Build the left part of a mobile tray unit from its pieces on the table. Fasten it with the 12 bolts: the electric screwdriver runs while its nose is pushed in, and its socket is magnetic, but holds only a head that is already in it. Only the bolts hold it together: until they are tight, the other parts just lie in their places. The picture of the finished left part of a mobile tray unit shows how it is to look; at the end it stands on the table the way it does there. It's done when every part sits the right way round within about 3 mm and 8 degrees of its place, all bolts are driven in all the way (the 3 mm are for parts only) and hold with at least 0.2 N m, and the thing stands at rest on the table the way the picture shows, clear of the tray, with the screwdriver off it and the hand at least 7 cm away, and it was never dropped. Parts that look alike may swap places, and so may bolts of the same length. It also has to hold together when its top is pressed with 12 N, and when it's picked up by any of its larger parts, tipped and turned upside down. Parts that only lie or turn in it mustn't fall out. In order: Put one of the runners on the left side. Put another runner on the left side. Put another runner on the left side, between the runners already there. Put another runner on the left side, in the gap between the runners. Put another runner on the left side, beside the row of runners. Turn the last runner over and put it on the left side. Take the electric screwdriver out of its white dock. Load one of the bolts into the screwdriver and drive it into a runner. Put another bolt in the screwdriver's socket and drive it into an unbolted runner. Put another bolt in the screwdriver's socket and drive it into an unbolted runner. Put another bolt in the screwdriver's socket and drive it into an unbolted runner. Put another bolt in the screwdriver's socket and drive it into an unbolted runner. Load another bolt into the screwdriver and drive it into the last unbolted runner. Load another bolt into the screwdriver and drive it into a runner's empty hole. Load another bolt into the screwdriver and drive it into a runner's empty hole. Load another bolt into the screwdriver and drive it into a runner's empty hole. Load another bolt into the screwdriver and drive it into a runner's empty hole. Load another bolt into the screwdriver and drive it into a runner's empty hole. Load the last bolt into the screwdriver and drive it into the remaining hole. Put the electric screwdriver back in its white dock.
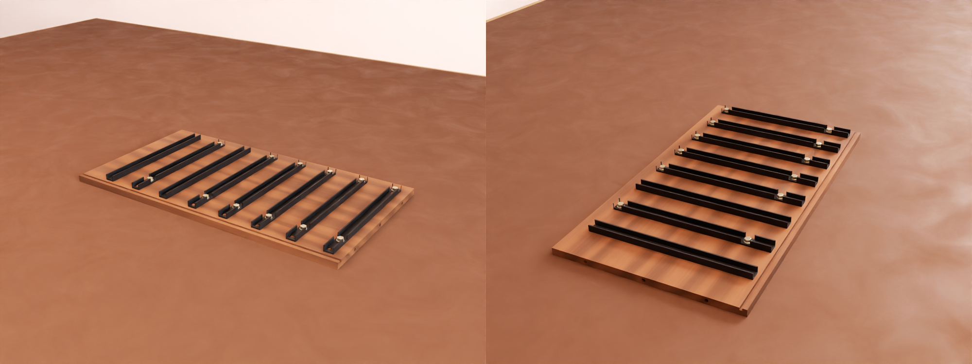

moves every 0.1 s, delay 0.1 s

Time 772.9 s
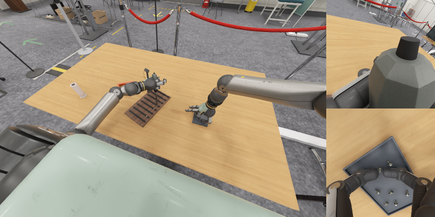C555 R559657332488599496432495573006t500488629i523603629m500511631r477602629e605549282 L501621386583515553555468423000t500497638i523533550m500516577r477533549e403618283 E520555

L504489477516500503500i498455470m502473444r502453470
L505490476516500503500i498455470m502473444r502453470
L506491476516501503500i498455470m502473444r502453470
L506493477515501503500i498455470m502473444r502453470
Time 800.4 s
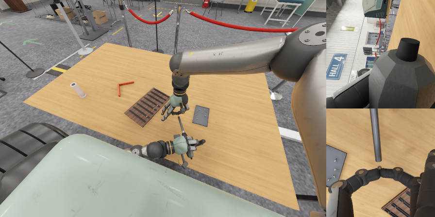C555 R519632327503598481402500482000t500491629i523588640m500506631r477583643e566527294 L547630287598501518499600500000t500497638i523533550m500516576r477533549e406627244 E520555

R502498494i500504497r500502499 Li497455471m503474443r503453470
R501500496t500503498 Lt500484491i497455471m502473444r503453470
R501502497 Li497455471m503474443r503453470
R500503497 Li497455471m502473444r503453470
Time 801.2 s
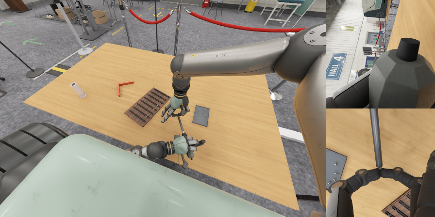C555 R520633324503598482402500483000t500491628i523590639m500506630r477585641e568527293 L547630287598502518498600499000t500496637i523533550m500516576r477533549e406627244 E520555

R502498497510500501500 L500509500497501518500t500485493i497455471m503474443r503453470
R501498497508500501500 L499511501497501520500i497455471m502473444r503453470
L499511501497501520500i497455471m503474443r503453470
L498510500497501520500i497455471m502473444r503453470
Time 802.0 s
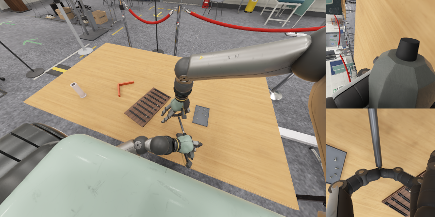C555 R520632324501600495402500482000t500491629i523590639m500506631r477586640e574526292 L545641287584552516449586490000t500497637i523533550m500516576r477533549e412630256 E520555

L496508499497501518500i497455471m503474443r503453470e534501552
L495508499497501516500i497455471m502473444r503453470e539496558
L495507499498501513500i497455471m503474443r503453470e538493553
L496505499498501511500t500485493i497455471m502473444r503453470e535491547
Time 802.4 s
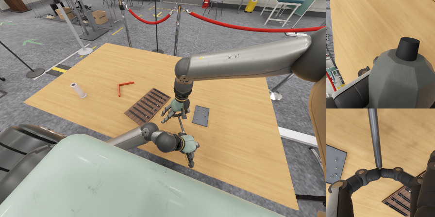C555 R520632324501600495402500482000t500491628i523590639m500506630r477586640e574526292 L543644286569571513430571487000t500497637i523533550m500516576r477533549e424631274 E520555

L497504499498501510500i497455471m503474443r503453470e532484550
R500499498 L498503499498501509500i497455471m502473444r503453470e527471565
L497504501499501509500i497455471m503474443r503453470e521460571
R500499500 L495504503i497455471m502473444r503453470e513470547
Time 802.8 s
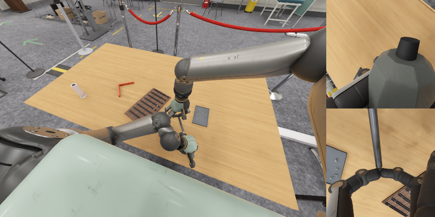C555 R520633324501600495402500482000t500491629i523590639m500506631r477586640e574526292 L541646285561579511423562486000t500497638i523533550m500516576r477533549e436624295 E520555

R500499501 Li497455471m503474443r503453470
R499499502 L499499500499500502500t500485492i497455471m502473444r503453470
R499498506 Li497455471m503474443r503453470
R499499510 Li497455471m502473444r503453470
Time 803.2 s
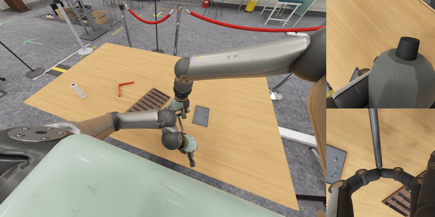C555 R520632325501600495402500482000t500491629i523590639m500506631r477586640e574526292 L540647286557582511420558486000t500497638i523533550m500516576r477533549e439616306 E520555

R498500510 Li497455471m503474443r503453470
R499500505 Li497455471m502473444r503453470
Li497455471m503474443r503453470
Li497455471m502473444r503453470
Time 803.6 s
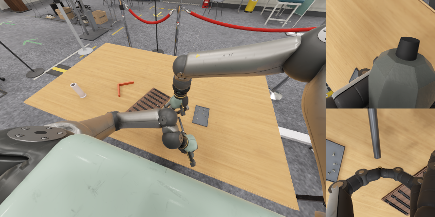C555 R519633328501600495402500482000t500491629i523591639m500506631r477586640e571526292 L540647286556582510419557485000t500497637i523533550m500516576r477533549e440616306 E520555

L500499499i497455471m503474443r503453470
Li497455471m502473444r503453470
Li497455471m503474443r503453470
R500499499 Li497455471m502473444r503453470
Li497455471m503474443r503453470
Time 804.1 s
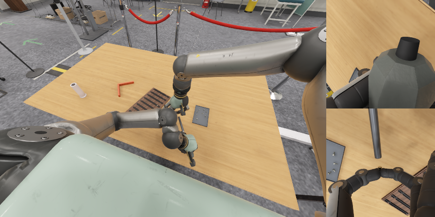C555 R519632329501600495402500482000t500491629i523591639m500506631r477586640e572526292 L540647286556582510419557485000t500497637i523533550m500516576r477533549e439616306 E520555

Li497455471m502473444r503453470
Li497455471m503474443r503453470
Li497455471m502473444r503453470
Li497455471m503474443r503453470
Li497455471m502473444r503453470
Li497455471m503474443r503453470
Li497455471m502473444r503453470
Li497455471m503474443r503453470
Li497455471m502473444r503453470
Li497455471m503474443r503453470
Li497455471m502473444r503453470
Li497455471m503474443r503453470
Li497455471m502473444r503453470
Li497455471m503474443r503453470
Lt500486493i497455471m502473444r503453470
Li497455471m503474443r503453470
Li497455471m502473444r503453470
Li497455471m503474443r503453470
Li497455471m502473444r503453470
Li497455471m503474443r503453470
Li497455471m502473444r503453470
Li497455471m503474443r503453470
Li497455471m502473444r503453470
Li497455471m503474443r503453470
Li497455471m502473444r503453470
Li497455471m503474443r503453470
Li497455471m502473444r503453470
Lt500486494i497455471m503474443r503453470
Li497455471m502473444r503453470
Li497455471m503474443r503453470
Li497455471m502473444r503453470
Li497455471m503474443r503453470
Li497455471m502473444r503453470
Li497455471m503474443r503453470
Li497455471m502473444r503453470
R500499497498499500500 Lt500485492i497455471m503474443r503453470
R501498494494498500500 Li497455471m502473444r503453470
R502497492490498499500 Li497455471m503474443r503453470
R502497492489498498500 Li497455471m502473444r503453470
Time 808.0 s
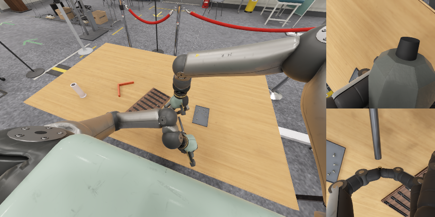C555 R519632327502600491402500481000t500491629i523591638m500506631r477586640e571527293 L540647286556582510419557485000t500497638i523533550m500516576r477533549e439616306 E520555

R502498492491498498500 Li497455471m503474443r503453470
R502499493495499499500 Li497455471m502473444r503453470
R501500494 Li497455471m503474443r503453470
R501501495 Li497455471m502473444r503453470
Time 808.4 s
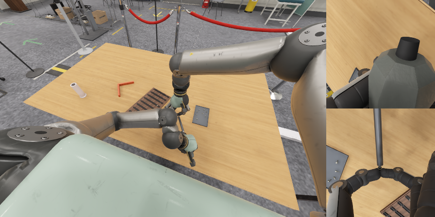C555 R520632325504598478402500479000t500492629i523591638m500506631r477586640e566527293 L540647286556582510419557485000t500497637i523533550m500516576r477533549e440616306 E520555

R501502496 Li497455471m503474443r503453470
R501503497501500500500 Li497455471m502473444r503453470
R500502497503500501500 L501498501500501498500i497455471m503474443r503453470e486500499
R501501496505500501500 L503496500501501493500i497455471m502473444r503453470e467503491
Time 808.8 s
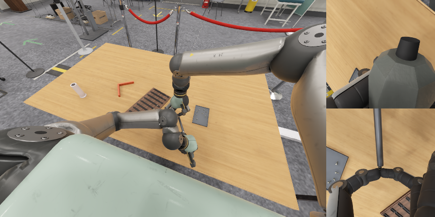C555 R520632324504598479402500479000t500492628i523591638m500506630r477586640e566528294 L540647286556582511419557485000t500497637i523533550m500516576r477533549e440616306 E520555

R501500496507500501500 L505493500502501488500i497455471m503474443r503453470
R500498496509500502500 L506491501502501486500i497455471m503473444r503453470e444517458
R500497497509500502500 L505490501502501485500i497455471m503474443r503453470e448518449
R500497497506500501500 L505491501503501483500i497455471m503473444r503453470
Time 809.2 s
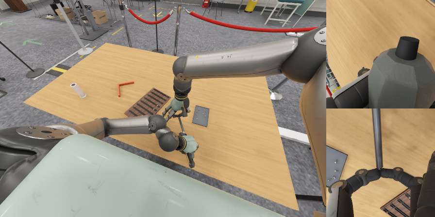C555 R520633324502599488402500479000t500491629i523591638m500506630r477586640e572527292 L543645285567573512428568487000t500497637i523533550m500516576r477533549e424621296 E520555

L505491503504500481500i497455471m503474443r503453470
R499499498 L504490503504500480500i497455471m503473444r503453470
L503490503504500479500i497455471m503474443r503453470
L502489502504501479500i497455471m503473444r503453470
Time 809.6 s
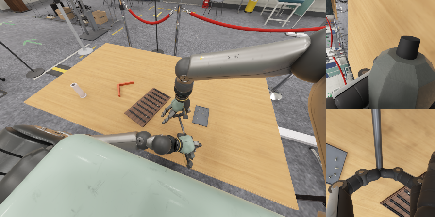C555 R520633324501600493402500479000t500491629i523591638m500506631r477586640e575526292 L545641286583553516448585491000t500497637i523533550m500516576r477533549e408623279 E520555

L502489500504501480500i497455471m503474443r503453470
L502489500503500480500i497455471m503473444r503453470
L501489500503500481500i497455471m503474443r503453470
Rm500497499 L500489500503501481500i497455471m503473444r503453470
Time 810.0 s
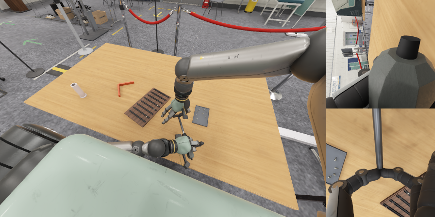C555 R520633324501600493402500479000t500491629i523591638m500506631r477586640e575526292 L547636287595526518474597496000t500497637i523533550m500516576r477533549e402622270 E520555

L499488500503501481500i497455471m503474443r503453470
L499492500502500487500i497455471m503473444r503453470
R501499499 Li497455471m503474443r503453470
R500499502m500496498 L500498500i497455471m503473444r503453470
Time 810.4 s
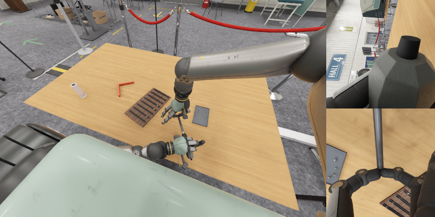C555 R520633324501600493402500479000t500492628i523591638m500507632r477586640e575526292 L546631287598501518499600501000t500497637i523533550m500516576r477533549e400622266 E520555

R500499506t500501500m500494496 Li497455471m503474443r503453470
R499499509 L500499499i497455471m503473444r503453470
R499499510 Li497455471m503474443r503453470
R499499506 Li497455471m503473444r503453470
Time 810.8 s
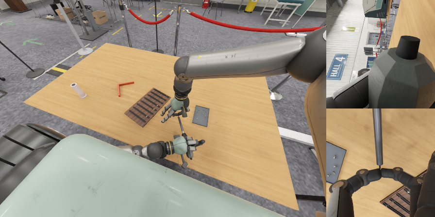C555 R520633326501600493402500479000t500493628i523591638m500505631r477586640e573527292 L546631287598500518500600501000t500497637i523533550m500516576r477533549e400622266 E520555

Li497455471m503474443r503453470
Li497455471m503473444r503453470
Li497455471m503474443r503453470
Li497455471m503473444r503453470
Li497455471m503474443r503453470
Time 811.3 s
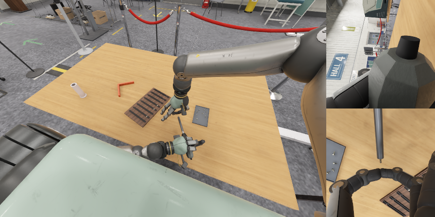C555 R519633328501600493402500479000t500493628i523591638m500505630r477586640e572527293 L546631287598500518500600501000t500497637i523533550m500516576r477533549e400622266 E520555

Li497455471m503473444r503453470
Li497455471m503474443r503453470
Li497455471m503473444r503453470
Li497455471m503474443r503453470
Li497455471m503473444r503453470
Li497455471m503474443r503453470
Li497455471m503473444r503453470
Li497455471m503474443r503453470
Li497455471m503473444r503453470
Li497455471m503474443r503453470
Li497455471m503473444r503453470
Li497455471m503474443r503453470
Li497455471m503473444r503453470
Li497455471m503474443r503453470
Li497455471m503473444r503453470
Li497455471m503474443r503453470
Li497455471m503473444r503453470
Li497455471m503474443r503453470
Li497455471m503473444r503453470
Li497455471m503474443r503453470
Li497455471m503473444r503453470
Li497455471m503474443r503453470
Li497455471m503473444r503453470
Li497455471m503474443r503453470
Li497455471m503473444r503453470
Li497455471m503474443r503453470
Li497455471m503473444r503453470
Li497455471m503474443r503453470
Li497455471m503473444r503453470
Li497455471m503474443r503453470
Li497455471m503473444r503453470
Li497455471m503474443r503453470
Li497455471m503473444r503453470
Li497455471m503474443r503453470
Li497455471m503473444r503453470
Li497455471m503474443r503453470
Li497455471m503473444r503453470
Li497455471m503474443r503453470
Li497455471m503473444r503453470
Li497455471m503474443r503453470
Li497455471m503473444r503453470
Li497455471m503474443r503453470
Li497455471m503473444r503453470
Li497455471m503474443r503453470
Li497455471m503473444r503453470
Li497455471m503474443r503453470
Li497455471m503473444r503453470
Li497455471m503474443r503453470
Li497455471m503473444r503453470
Li497455471m503474443r503453470
Li497455471m503473444r503453470
Li497455471m503474443r503453470
Li497455471m503473444r503453470
Li497455471m503474443r503453470
Li497455471m503473444r503453470
Li497455471m503474443r503453470
Li497455471m503473444r503453470
Li497455471m503474443r503453470
Li497455471m503473444r503453470
Li497455471m503474443r503453470
Li497455471m503473444r503453470
Li497455471m503474443r503453470
Li497455471m503473444r503453470
Li497455471m503474443r503453470
Li497455471m503473444r503453470
Li497455471m503474443r503453470
Li497455471m503473444r503453470
Li497455471m503474443r503453470
Li497455471m503473444r503453470
Li497455471m503474443r503453470
Li497455471m503473444r503453470
Li497455471m503474443r503453470
Li497455471m503473444r503453470
Li497455471m503474443r503453470
Li497455471m503473444r503453470
Li497455471m503474443r503453470
Li497455471m503473444r503453470
Li497455471m503474443r503453470
Li497455471m503473444r503453470
Li497455471m503474443r503453470
Li497455471m503473444r503453470
Li497455471m503474443r503453470
Li497455471m503473444r503453470
Li497455471m503474443r503453470
Li497455471m503473444r503453470
Li497455471m503474443r503453470
Li497455471m503473444r503453470
Li497455471m503474443r503453470
Li497455471m503473444r503453470
Li497455471m503474443r503453470
Li497455471m503473444r503453470
Li497455471m503474443r503453470
Li497455471m503473444r503453470
Li497455471m503474443r503453470
Li497455471m503473444r503453470
Li497455471m503474443r503453470
Li497455471m503473444r503453470
Li497455471m503474443r503453470
Li497455471m503473444r503453470
Li497455471m503474443r503453470
Li497455471m503473444r503453470
Li497455471m503474443r503453470
Li497455471m503473444r503453470
Li497455471m503474443r503453470
Li497455471m503473444r503453470
Li497455471m503474443r503453470
Li497455471m503473444r503453470
Li497455471m503474443r503453470
Li497455471m503473444r503453470
Li497455471m503474443r503453470
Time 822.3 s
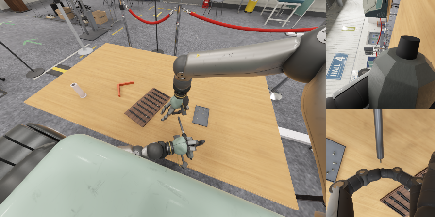C555 R519633328501600493402500479000t500493628i523591638m500505630r477586640e572527293 L546631287598500518500600501000t500497637i523533550m500516576r477533549e400622266 E520555

Li497455471m503473444r503453470
Li497455471m503474443r503453470
Li497455471m503473444r503453470
Li497455471m503474443r503453470
Li497455471m503473444r503453470
Li497455471m503474443r503453470
Li497455471m503473444r503453470
Li497455471m503474443r503453470
Li497455471m503473444r503453470
